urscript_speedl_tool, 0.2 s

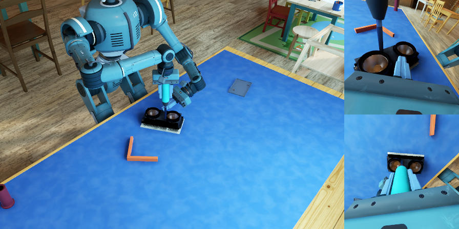R -16 859 1136, 0 100 -1, -100 0 -6, 34. L -21 990 1201, -79 39 -47, -51 0 86, 0. Base. Camera 1056, 1 65 76, 100 -2 0

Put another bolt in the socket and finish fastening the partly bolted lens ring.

speedl(in_tool([0.003, -0.001, 0.007, 0.00, 0.00, 0.00]), a=5) # right
rq_move(255) # right
speedl(in_tool([0.000, 0.000, 0.000, 0.00, 0.00, 0.00]), a=5) # left
rq_move(255) # left
set_base([0.000, 0.000, 0.00])
